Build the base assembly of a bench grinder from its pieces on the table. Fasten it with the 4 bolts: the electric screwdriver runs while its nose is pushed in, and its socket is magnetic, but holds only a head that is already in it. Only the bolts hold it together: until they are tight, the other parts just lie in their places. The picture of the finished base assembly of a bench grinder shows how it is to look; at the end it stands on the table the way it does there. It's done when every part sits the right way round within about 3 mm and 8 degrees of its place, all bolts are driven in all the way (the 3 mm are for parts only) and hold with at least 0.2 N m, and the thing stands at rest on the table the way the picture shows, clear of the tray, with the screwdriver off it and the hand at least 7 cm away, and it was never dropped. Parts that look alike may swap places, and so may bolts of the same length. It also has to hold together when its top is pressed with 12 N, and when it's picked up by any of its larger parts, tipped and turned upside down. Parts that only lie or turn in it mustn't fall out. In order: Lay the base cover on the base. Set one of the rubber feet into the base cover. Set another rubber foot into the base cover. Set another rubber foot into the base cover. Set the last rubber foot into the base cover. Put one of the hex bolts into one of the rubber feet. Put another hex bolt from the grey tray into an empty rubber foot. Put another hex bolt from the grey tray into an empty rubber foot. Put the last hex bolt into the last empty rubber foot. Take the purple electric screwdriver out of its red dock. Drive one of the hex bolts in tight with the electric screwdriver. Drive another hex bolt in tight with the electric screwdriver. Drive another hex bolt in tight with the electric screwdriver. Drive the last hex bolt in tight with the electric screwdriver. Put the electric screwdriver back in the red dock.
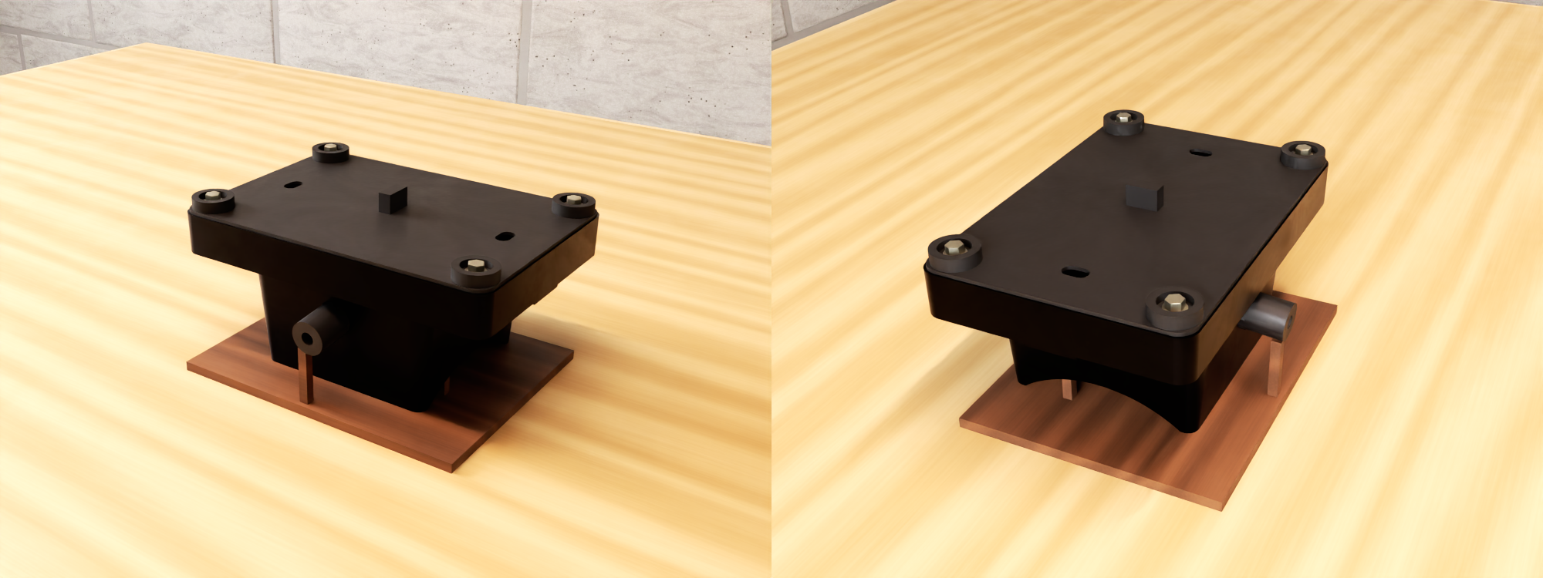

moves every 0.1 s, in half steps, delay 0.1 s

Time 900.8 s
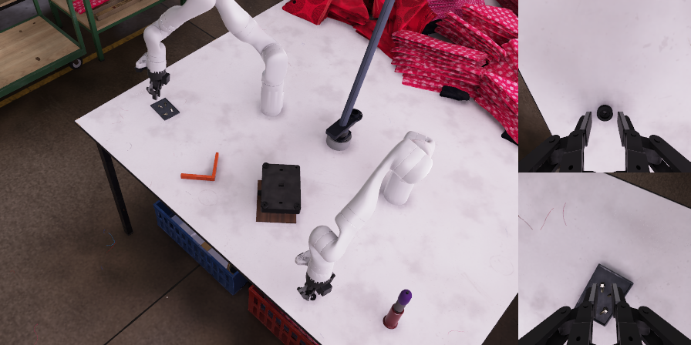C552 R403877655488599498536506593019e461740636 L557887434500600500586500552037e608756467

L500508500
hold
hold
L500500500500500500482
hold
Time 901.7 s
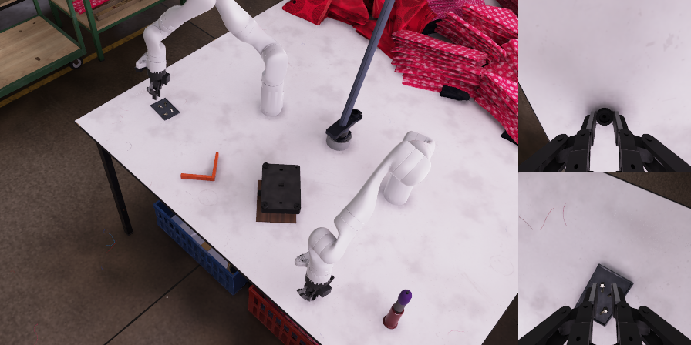C552 R403877655488599498536506593019e461740636 L557889434501600500586499552024e607757467

L500500500500500500492
hold
hold
hold
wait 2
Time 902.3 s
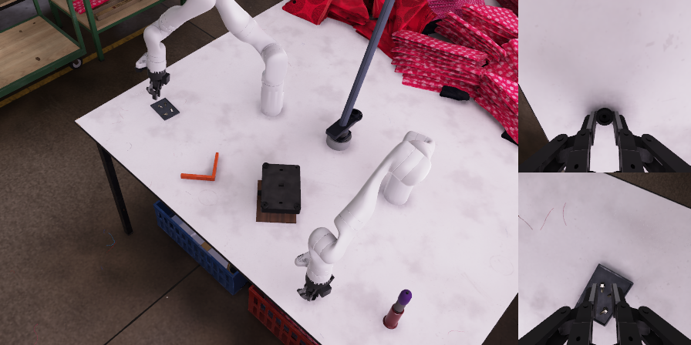C552 R403877655488599498536506593019e461740636 L557889434500600500586500552024e607757467

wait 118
L500498500
L501486503
L500468504
L497448525
L495440551
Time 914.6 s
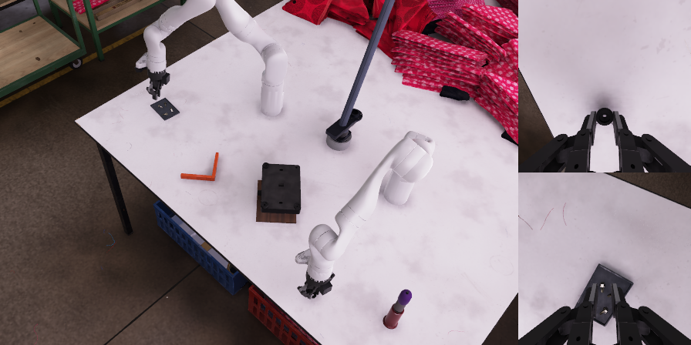C552 R403877655488599498536506593019e461740636 L557884435500600500586500552024e608755468

L491440578
L493446592
L492452598
L492450598
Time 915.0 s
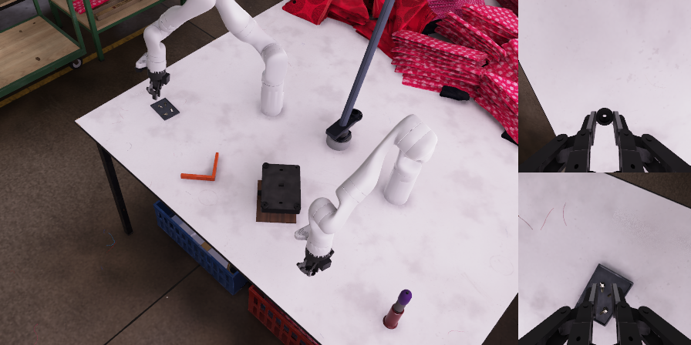C552 R403877655488599498536506593019e461740636 L556873452500600500586500552024e610744479

L490448598
L490450598
L490456599
L492460603
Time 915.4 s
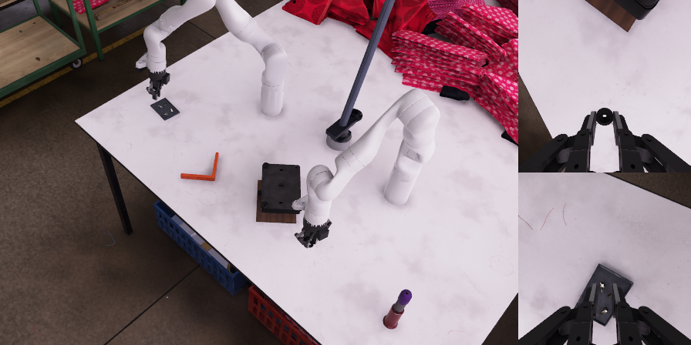C552 R403877655488599498536506593019e461740636 L554862472500600500586500552024e612734492

L491466605
L491470605
L492476607
L492480609
